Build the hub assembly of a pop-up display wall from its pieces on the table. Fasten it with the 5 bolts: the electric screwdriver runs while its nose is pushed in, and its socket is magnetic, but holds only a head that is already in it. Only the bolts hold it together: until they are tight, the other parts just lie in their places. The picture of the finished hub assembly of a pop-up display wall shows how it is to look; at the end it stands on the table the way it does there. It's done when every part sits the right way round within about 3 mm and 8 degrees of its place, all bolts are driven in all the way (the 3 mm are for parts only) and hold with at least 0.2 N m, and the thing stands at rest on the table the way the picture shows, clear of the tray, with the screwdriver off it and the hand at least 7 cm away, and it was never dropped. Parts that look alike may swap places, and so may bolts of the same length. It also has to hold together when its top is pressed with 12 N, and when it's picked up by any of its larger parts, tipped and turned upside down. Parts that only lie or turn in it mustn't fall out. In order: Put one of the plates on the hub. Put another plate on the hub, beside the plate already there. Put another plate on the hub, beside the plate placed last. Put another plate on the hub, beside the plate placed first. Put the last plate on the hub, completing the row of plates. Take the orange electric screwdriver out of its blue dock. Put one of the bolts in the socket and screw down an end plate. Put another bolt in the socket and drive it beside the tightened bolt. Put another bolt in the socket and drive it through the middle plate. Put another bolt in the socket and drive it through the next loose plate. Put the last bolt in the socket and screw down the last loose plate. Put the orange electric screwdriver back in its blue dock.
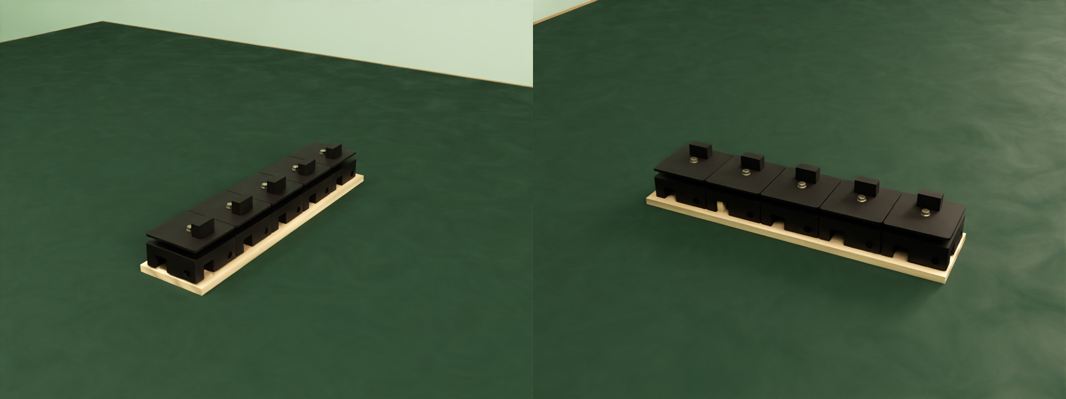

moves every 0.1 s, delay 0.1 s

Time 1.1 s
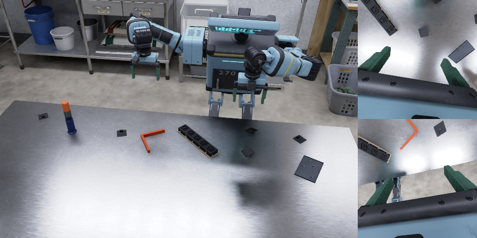C538 R458710595499600500401499513110e441670668 L574710544500600500599500486110e641682570

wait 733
R498501500
R495501501
R492502502499501500500e499503505
R490504502499502499500
R487506503499502499500e498506507
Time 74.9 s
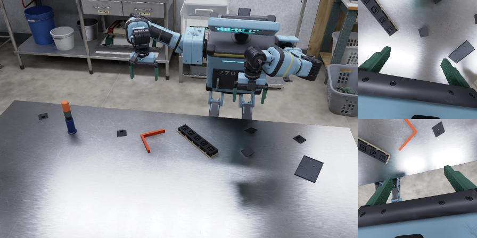C538 R455711595500600499401500515110e441672670 L575710544500600500599500486110e641682570

R484507503498502499500e498506509
R482508504498503499500
R481510505498503499500e496511509
R479513505499502499500e497510510
R478515505499502498500e497512509
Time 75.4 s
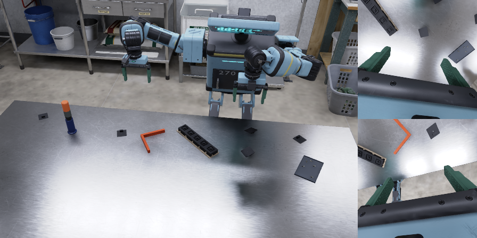C538 R446715597502600496402503519110e439676674 L574710544500600500599500486110e641682570

R479518504498502498500e496516509
R479520504498501499500
R480522504499500498500
R482524503499500498500
R483526501499500499500e496518503
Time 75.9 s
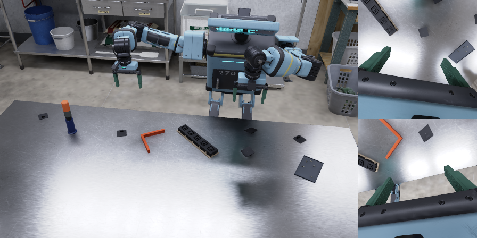C538 R434726600506600493402507520110e437685678 L574710544500600500599500486110e641682570

R485527500500498499500e496521500
R487529498500497498500e496521497
R490529497500497499500e497520496
R492527494500496500500
R494528494501495500500e497518491
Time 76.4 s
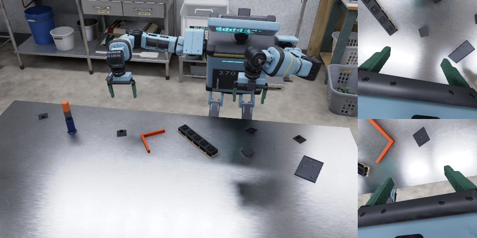C538 R427743598509599493402510515110e435697677 L574710544500600500599500486110e641683570

R496526492501494500500
R497524490501494501500
R498523490501494502500
R499520490501493502500e499509489
R499518490501493502500
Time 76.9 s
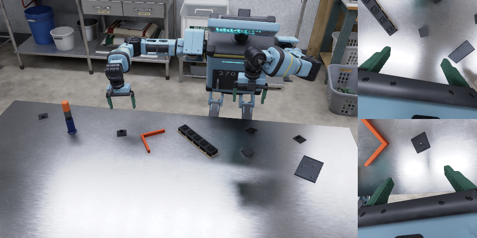C538 R426755594508600496400509505110e434704672 L574710544500600500599500486110e641682570

R499516489501494503500e500505488
R500515490501494503500 Le500503500
R499509490500494503500e500501490
R499510492501494503500 Le499504500
R497503492500495503500e500495491
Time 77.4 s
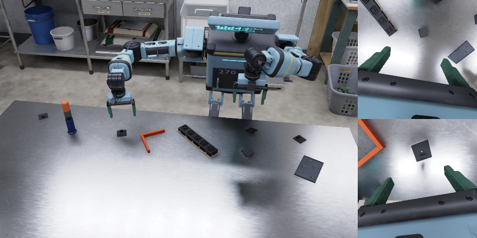C538 R424762588503600498400503492110e434708665 L574709544499600500599501486110e642681570

R501509495502496502500 Le499505499
R498501494500497503500e500494494
R500506497501497502500
R499500497
R501504500
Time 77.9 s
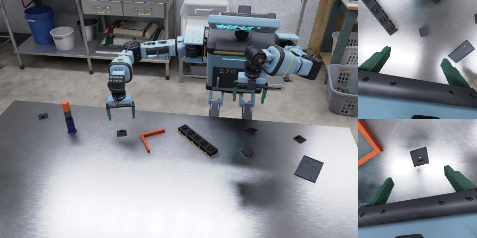C538 R424765586500600500401499486110e434707662 L574709544500600500599500486110e642681570

hold
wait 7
R500500500500500500460 L500500500500500500460
R499503499500499500460 L501502502500503500460e503498501
R497508499500499500460 L501506504500507500464e506495501
R495516498500499500460 L503511508500515500500e512492502
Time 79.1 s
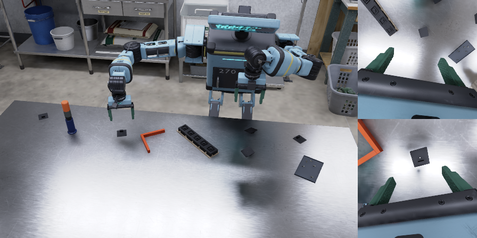C538 R424766585500600500401500486093e434708661 L575710545500600500599500485089e642681570

R493523498500499500460 L505517514500523500500e516496502
R494526499501498500469 L509525518500529500500
R496521499 L511527521500534500500
R498514499 L511528521500536500500
R500510501 L511530521501537500500e517517498
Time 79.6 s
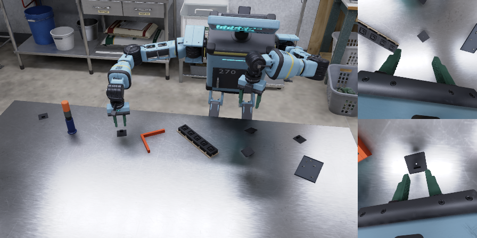C538 R421776585500600500401500483033e435711659 L578721552500600500582500443067e651683570

R500505501 L509529521501537500500
L508529521500536500500
L509531522500536500500
L509529522500536500500
L509529521500537500500
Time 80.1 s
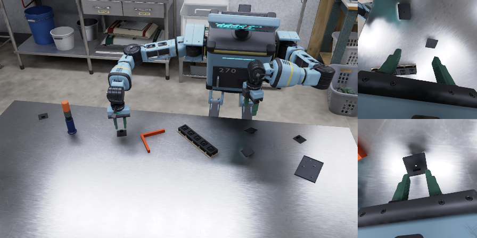C538 R421780585500600501401500483033e435711659 L583737564500600500526500403067e659694570

L509529520500537500500e510515501
L511530521500536499500
L512530524501536499500
L511531524501536500500
L511536523500536500500
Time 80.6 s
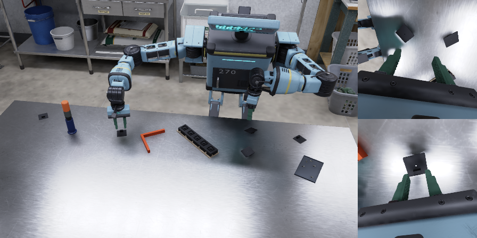C538 R421779585500600500401500483033e435712659 L588753576501600500458501409067e665703570

L510537520500532500500e509518504
L509535515500527500500
L506530510500519500500e506522505
L504525506500510500500
L502518502500504500500
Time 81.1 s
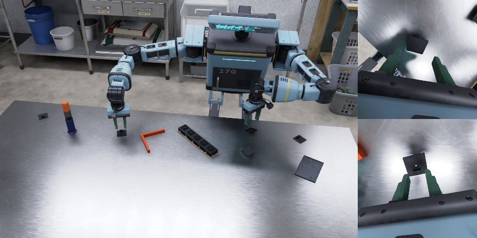C538 R421779585500600500401500483033e435712659 L593772586501600500417501445067e669715573

L500512501
L499506501
hold
hold
L500500500
hold
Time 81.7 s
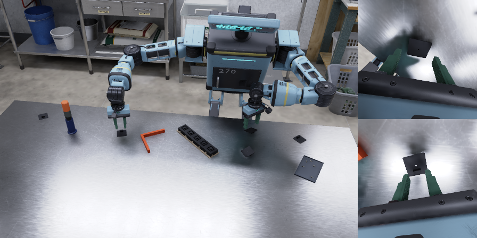C538 R421779585500600500401500483033e435712659 L593778587501600500415501448067e669719574

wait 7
R500502500
R501507500499500500500
R501511499
R501512499
R500510499
R500508501
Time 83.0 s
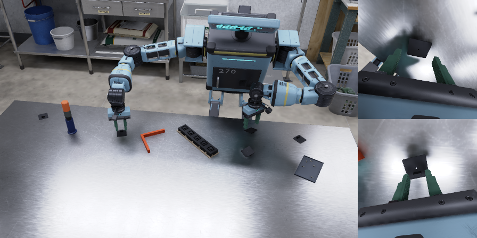C538 R421783585500600500401499483033e435713658 L593778587501600500415501448067e669719574

R500505501
hold
hold
R499500500500500500466
hold
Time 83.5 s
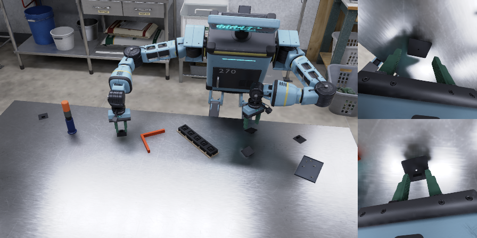C538 R421786585500600500401499483033e435713658 L593778587501600500415501448067e669719574

hold
hold
hold
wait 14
R500497500
R501492499
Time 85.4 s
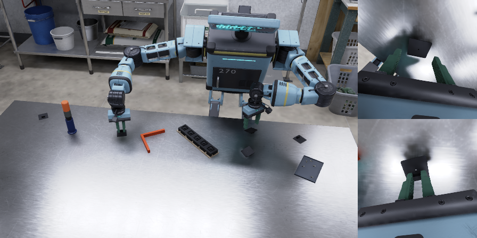C538 R421785585500600500401499483017e435713658 L593778587501600500415501448067e669719574

R502483499
R505471499500502500500
R514465498500505500500
R529469496500510500500
R543477496501514500500
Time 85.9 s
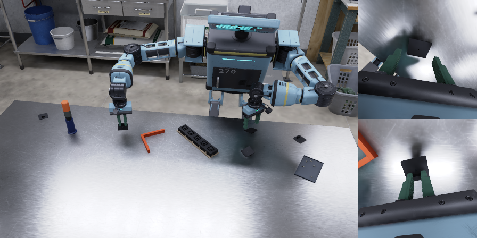C538 R428771584499600499400499491017e434710660 L593778587501600500415501448067e669719574

R551485496501516500500
R554492497500517499500
R554497497500517499500
R554499496500517499500e502504485
R552500495500517499500
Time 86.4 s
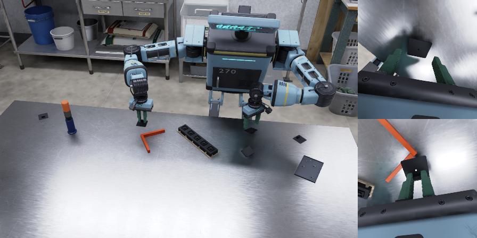C538 R454767582499600500402499520017e435711657 L593778587501600500415501448067e669719574

R551499495500517499500
R552499494500517499500
R553500494500518500500
R553501495500518500500
R552501496500517499500
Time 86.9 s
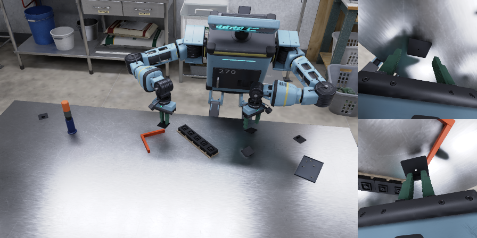C538 R483767579499600500414499550017e438716644 L593778587501600500415501448067e669719573

R551500498500517499500
R549502498500517500500e519510467
R546505497500515500500
R539509497500513499500
R528514498500509499500
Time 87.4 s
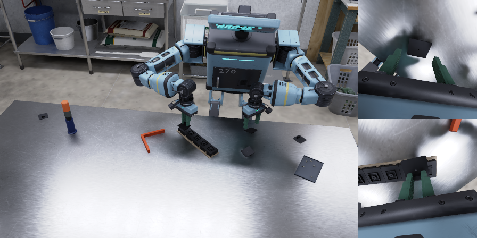C538 R511769577499600500434500575017e450725624 L593778587501600500415501448067e669719574

R517514498500506499500
R508511498
R502507499
R500503500
R500501500
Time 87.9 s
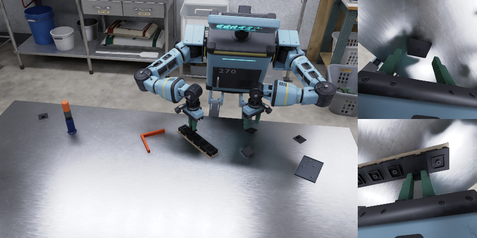C538 R516774576500600500438500579017e453728621 L593778587501600500415501448067e669719574

hold
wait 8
R500500500500500501500
hold
hold
hold
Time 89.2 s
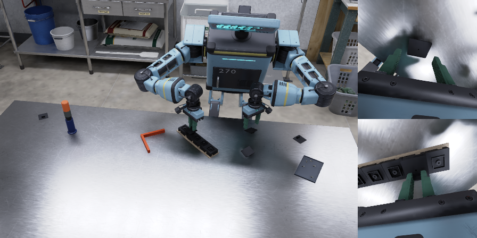C538 R516774576499600500438500578017e453728621 L593778587501600500415501448067e669719574

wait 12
R501501500
R501502500
R501504500
R501505501
R501505500
R500505500
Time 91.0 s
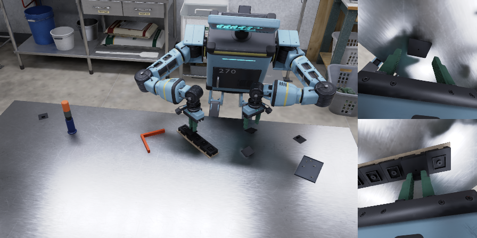C538 R516776577499600500438500578017e453729621 L593778587501600500415501448067e669719574

R500504500
R500502500
R500501500
R500501500
R500501500
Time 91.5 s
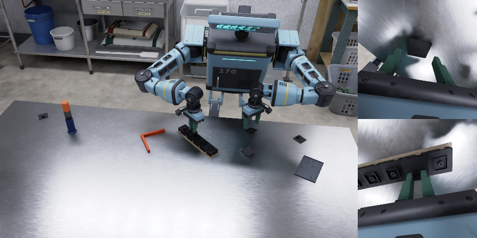C538 R516777577499600500438500578017e454730621 L593778587501600500415501448067e669719574

R500501500
R500502500
R501502500
R500500500
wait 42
R501500500500500500515
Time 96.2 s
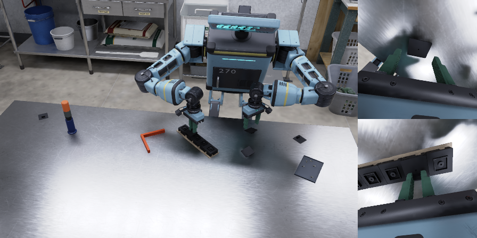C538 R516778576499600500438500578017e454730621 L593778587501600500415501448067e669719574

hold
hold
hold
R500498500
R500493500
R498485499500502500500
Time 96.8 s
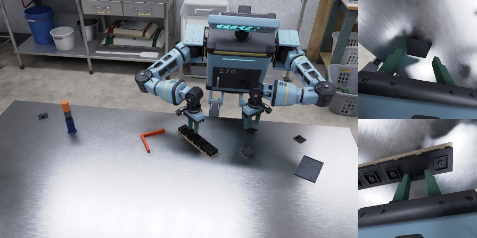C538 R517777577499600500438500578032e454730621 L593778587501600500415501448067e669719574

R492476498500505500500
R482471497500511500500
R469473494500518500500
R460478492500521500500
R459481492500521500500
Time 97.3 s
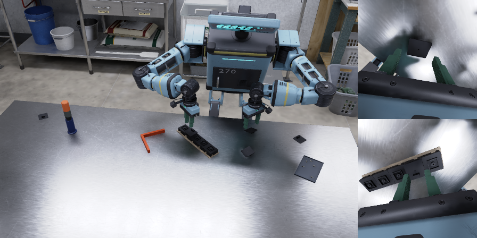C538 R509765575499600500452500588032e450724623 L593778587501600500415501448067e669719574

R464484493501519500500
R472488494501515500500
R481492495500511500500
R488494497500508501500
R493497499500505501500
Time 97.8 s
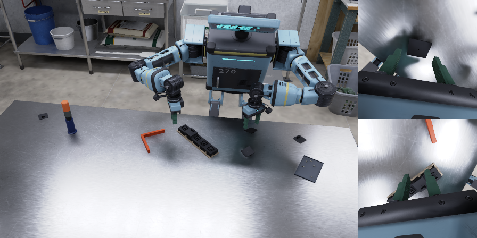C538 R492757571500600501482499598032e445719630 L593778587501600500415501448067e669719574

R497499499
R499500499500500500500
hold
hold
hold
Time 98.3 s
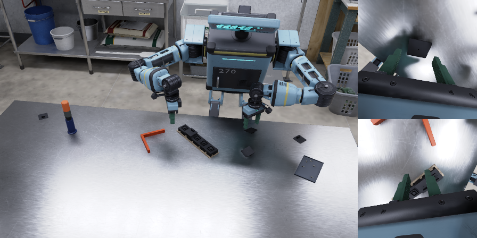C538 R490757571499600501486499599032e444719631 L593778587501600500415501448067e669719574

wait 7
L500501500
L500505500
L500509499
L500511498
L500512499
L501512500
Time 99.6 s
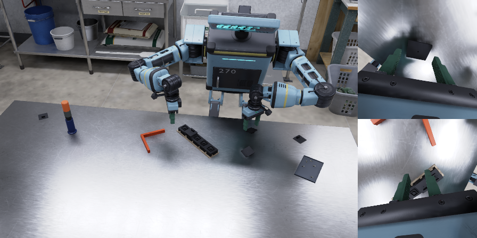C538 R490757571499600501486499599032e444719631 L593782586501600500415501448067e669721574

L501511500
L500508500
L500505500
hold
hold
